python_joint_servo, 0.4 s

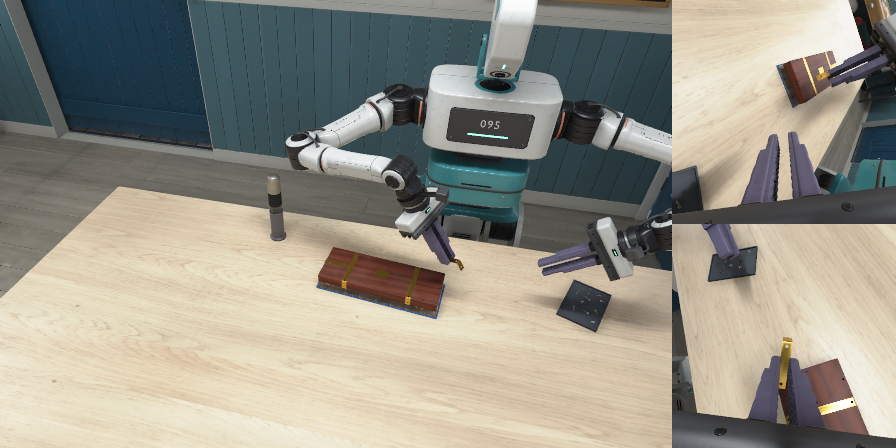R joints 75 47 -71 114 -83 74 10, 410 -62 136, -1 51 -86, 82 -49 -30, 11. L joints 80 71 -87 107 -45 64 1, 398 168 142, -9 -78 -62, -30 -57 76, 13. Torso joints 287. Base. Camera 1331 -130 938, -76 -17 -62, -22 97 0
right.servo_j([1.311, 0.814, -1.234, 1.997, -1.446, 1.292, 0.167])
right.gripper.move(0.011)
left.servo_j([1.405, 1.239, -1.526, 1.864, -0.790, 1.115, 0.023])
left.gripper.move(0.013)
torso.move(0.287)
base.move(0.000, 0.000, 0.000)

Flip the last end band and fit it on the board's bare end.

right.servo_j([1.442, 0.622, -1.371, 1.896, -1.558, 1.526, 0.001])
right.gripper.move(0.000)
left.servo_j([1.504, 1.230, -1.600, 1.855, -0.955, 1.229, 0.503])
left.gripper.move(0.012)
torso.move(0.289)
